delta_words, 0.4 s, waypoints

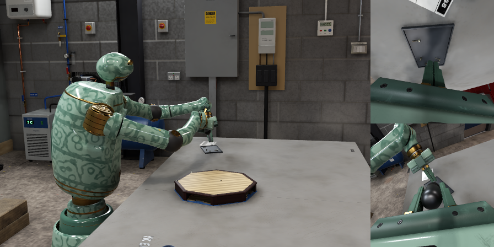R 99 458 2237, 24 36 90, 96 7 -28, 36. L 129 558 2379, 15 86 -49, 97 -21 -7, 2. Base. Camera 1373, 0 19 98, 100 2 0

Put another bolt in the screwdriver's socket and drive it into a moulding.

R away 1 tipaway 0 close 10 L down 1 near 1 tipaway 0 open 14 B500500500
